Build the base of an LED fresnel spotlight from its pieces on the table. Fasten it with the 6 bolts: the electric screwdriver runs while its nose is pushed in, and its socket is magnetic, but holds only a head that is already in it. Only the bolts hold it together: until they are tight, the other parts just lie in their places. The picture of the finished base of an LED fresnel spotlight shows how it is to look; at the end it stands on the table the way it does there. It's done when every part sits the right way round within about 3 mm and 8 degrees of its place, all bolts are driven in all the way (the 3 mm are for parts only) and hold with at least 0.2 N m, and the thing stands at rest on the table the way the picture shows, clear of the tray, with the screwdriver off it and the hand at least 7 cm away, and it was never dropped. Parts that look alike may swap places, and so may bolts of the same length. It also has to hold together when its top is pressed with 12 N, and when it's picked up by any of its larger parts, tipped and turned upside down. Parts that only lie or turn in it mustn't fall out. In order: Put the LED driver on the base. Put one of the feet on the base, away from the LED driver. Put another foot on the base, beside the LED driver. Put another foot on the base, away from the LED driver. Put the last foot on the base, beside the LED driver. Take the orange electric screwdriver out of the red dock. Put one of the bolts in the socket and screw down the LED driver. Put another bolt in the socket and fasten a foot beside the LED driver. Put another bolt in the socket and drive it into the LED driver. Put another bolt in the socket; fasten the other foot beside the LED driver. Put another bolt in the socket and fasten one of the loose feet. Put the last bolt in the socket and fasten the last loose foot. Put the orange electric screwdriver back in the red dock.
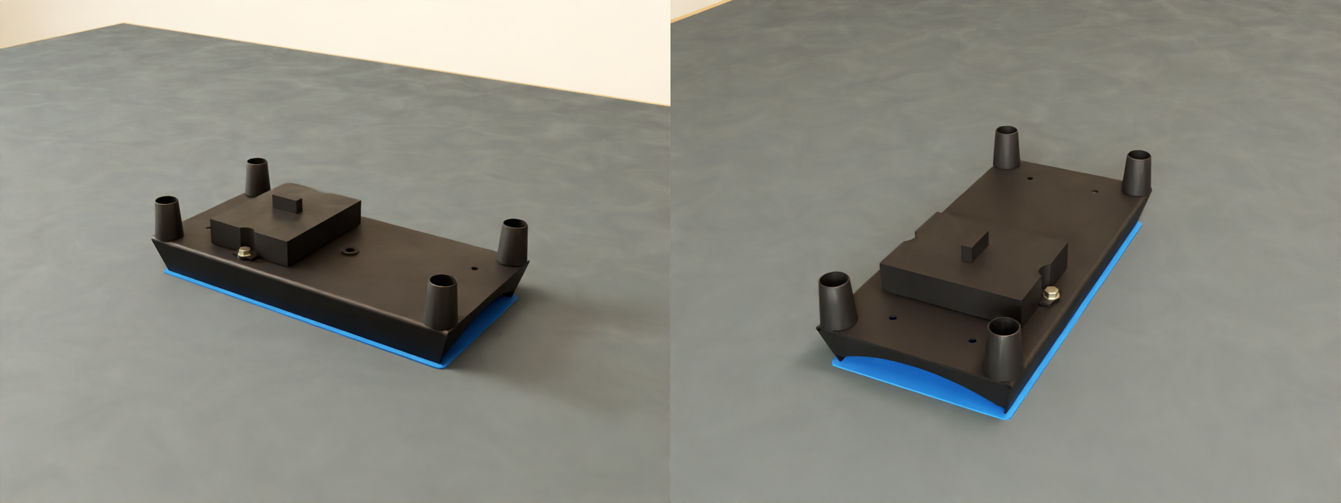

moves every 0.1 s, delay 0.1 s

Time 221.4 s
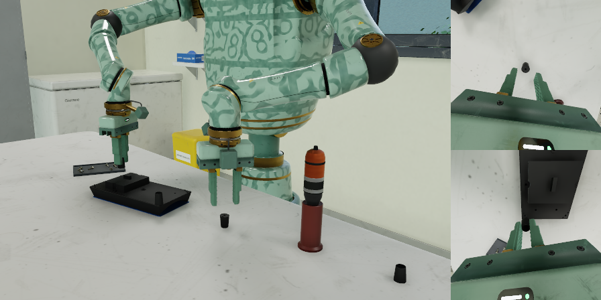C515 R433581531500600500464500407016e413492592 L502585466500600500598500519036e570510461

R503509500
R502507500
R500505500
R500504501
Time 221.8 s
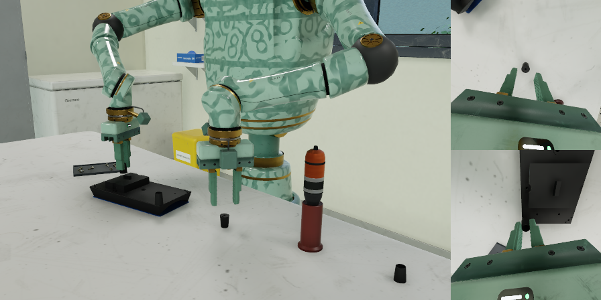C515 R434585530500600500464500407016e414494591 L502585466500600500598500519036e570510461

R500503501
R500502501
hold
R501501500
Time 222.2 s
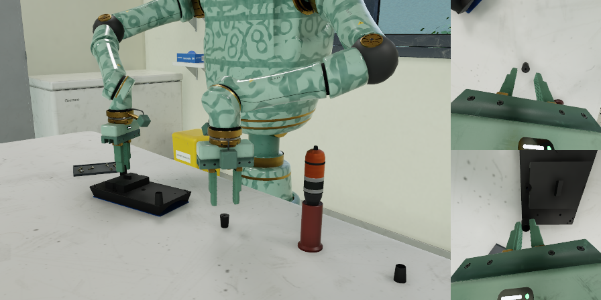C515 R434586531500600500464500407016e414495591 L502585466500600500598500519036e570510461

R501501500
hold
R500501500
R500502500
hold
R500503500
hold
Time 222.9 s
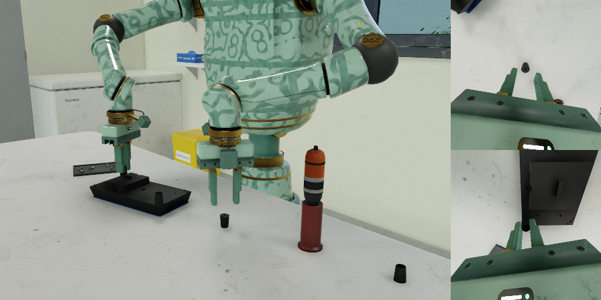C515 R434586531500600500464500407016e415496590 L502585466500600500598500519036e570510461

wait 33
R500501500
hold
hold
hold
R499502500
R499503500
hold
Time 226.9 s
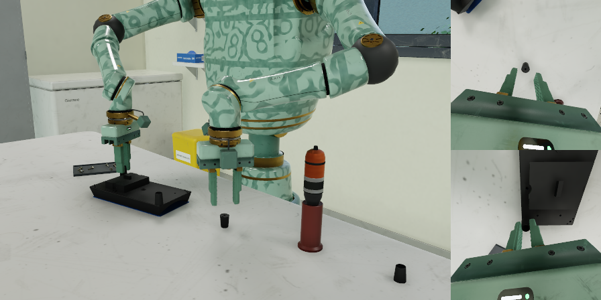C515 R434587530500600500464500407016e415496590 L502585466500600500598500519036e570510461

R500503501500500500500
hold
hold
hold
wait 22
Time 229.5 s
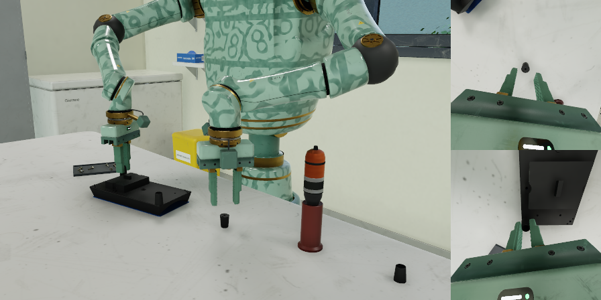C515 R434587531500600500464500407016e415496590 L502585466500600500598500519036e570510461

hold
hold
R500501500
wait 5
R500499500
hold
hold
R500500500
R500501500
R500502500
hold
hold
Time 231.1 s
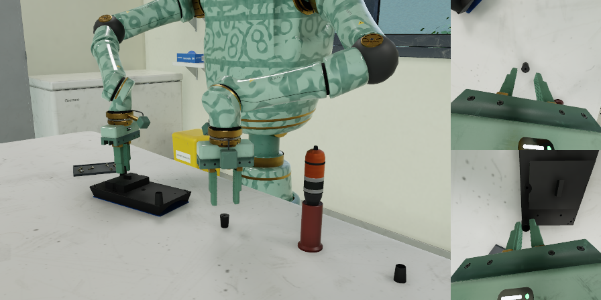C515 R434587531500600500464500407016e415496590 L502585466500600500598500519036e570510461

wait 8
R499501500500500500515
R499501500500500500514
hold
hold
R500501500
hold
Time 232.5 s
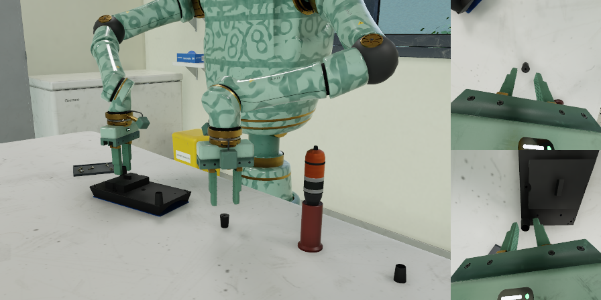C515 R433587531500600500464500407030e415496590 L502585466500600500598500519036e570510461

hold
hold
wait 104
L500502500
L499505500
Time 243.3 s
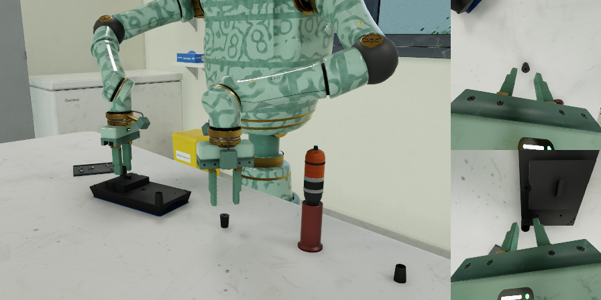C515 R434587531500600500464500407030e415496590 L502585466500600500598500519036e570510461

L500510501
L500512501
L501513500
L501512500
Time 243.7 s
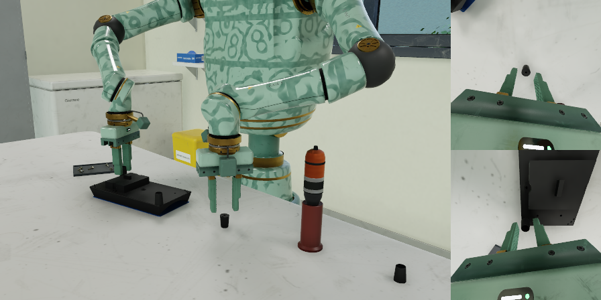C515 R434587531500600500464500407030e415496590 L501589466500600500598500519036e570512462

L500509500
L499506500
L500504500
L500502500
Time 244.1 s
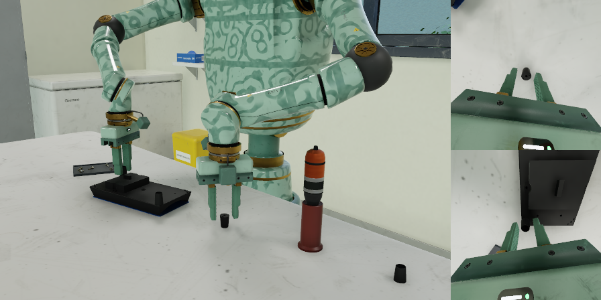C515 R433587531500600500464500407030e415496590 L501593466500600500598500519036e569513463

hold
L500500501
L501500501500500499464
hold
L500499500500500500500
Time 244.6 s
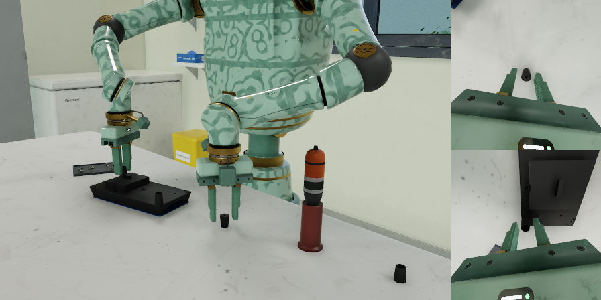C515 R433587531500600500464500407030e415496590 L501593466501600500598499519031e568514464

hold
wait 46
R500498500 L500498500
R500494501 L500494500
R501487501498503498500 L499487502502499502500
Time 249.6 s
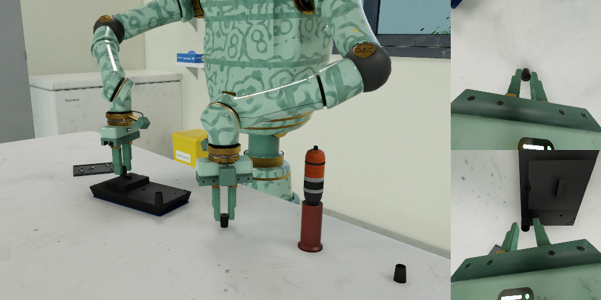C515 R433587530500600500464500407030e415496590 L501593466501600500598499519019e568514464

R503481501496507495505 L498479506505498504500
R506476502492516489500 L494470515511495509500
R509471503487524483500 L489463524517492514500
R513469506485530477500 L485461533523491517500
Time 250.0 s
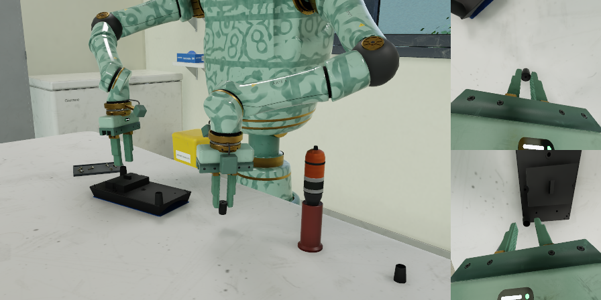C515 R435580531508599493453497412035e411494597 L500585469494600508597504523019e572510462

R516468507485533472500 L483461540526491518500
R518467509487533467500 L483461543528491518500
R519466510489532464503 L483461544529491518500
R520467511492529462500 L482462545529491517500
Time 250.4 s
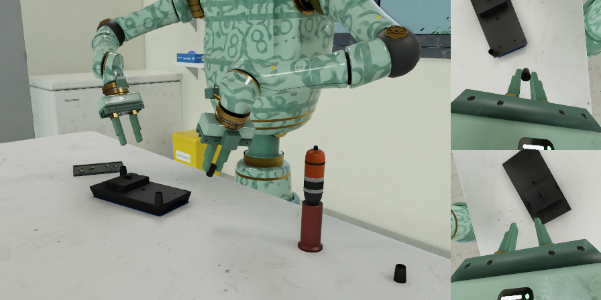C515 R441566534534586463419507442035e410498622 L493569485467586538590517540019e582506462

R521467511493527459496 L480463546530492517500
R522467510495523456500 L480464546531493516500
R522468508497520455500 L480465546531494515500
R523469506498516454500 L480466545531495515500
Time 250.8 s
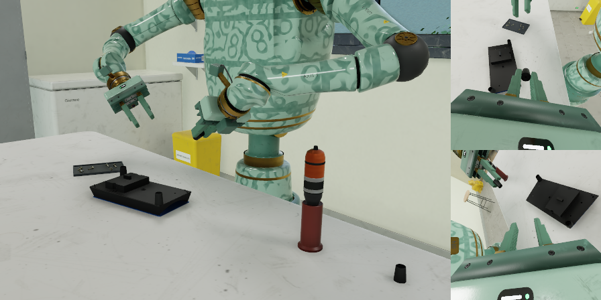C515 R449552538556555438419552472034e415503642 L485553504445554563581516557019e586510465

R525470503499512453500 L479468542531497515500
R524475497499508459500 L479474537527498512500
R522482491499505467500 L479481532521498509500
R517490490499503479500 L484489523513499506500
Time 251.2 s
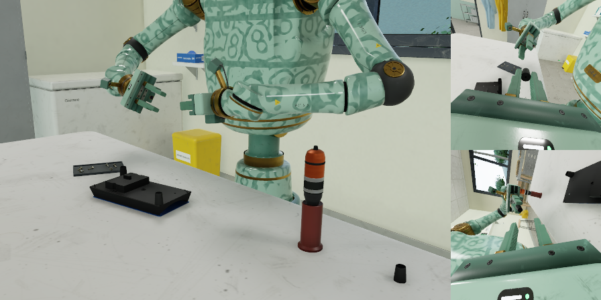C515 R459541539566514426462591483034e424513649 L477540522435513575576504565019e584524476

R511495492500501490500 L490495515
R506498496500500497500 L496499507
hold
hold
